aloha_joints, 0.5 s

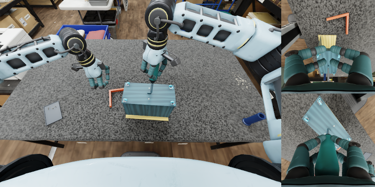R joints 94 26 -83 101 -86 99 121, 438 -50 1106, 1 -1 -100, -70 71 -2, 9, tips 21 -12 129, 19 13 129, -19 8 128, -19 -9 128. L joints 87 55 -90 109 -85 79 49, 450 171 1022, -1 -21 -98, 100 -7 0, 7, tips 19 12 109, 19 -12 109, -19 -11 110, -19 12 109. Torso joints 769. Base. Head 0 58. Camera 122 1 1455, 53 0 -85, 0 -100 0
[1.516, 0.968, -1.563, 1.910, -1.480, 1.382, 0.861, 0.07, 0.019, 0.012, 0.109, 0.019, -0.012, 0.109, -0.019, -0.011, 0.110, -0.019, 0.012, 0.109, 1.646, 0.455, -1.441, 1.755, -1.493, 1.727, 2.103, 0.08, 0.021, -0.012, 0.129, 0.019, 0.013, 0.129, -0.019, 0.008, 0.128, -0.019, -0.009, 0.128, 0.769, 0.000, 0.000, 0.000, 0.001, 1.013]

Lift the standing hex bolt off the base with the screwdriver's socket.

[1.516, 0.966, -1.563, 1.906, -1.479, 1.383, 0.859, 0.07, 0.019, 0.011, 0.109, 0.019, -0.011, 0.110, -0.019, -0.011, 0.109, -0.019, 0.011, 0.109, 1.636, 0.460, -1.445, 1.758, -1.499, 1.716, 2.100, 0.00, 0.019, 0.010, 0.117, 0.019, -0.021, 0.107, -0.019, -0.021, 0.107, -0.019, 0.021, 0.108, 0.769, 0.000, 0.000, 0.000, 0.000, 1.013]
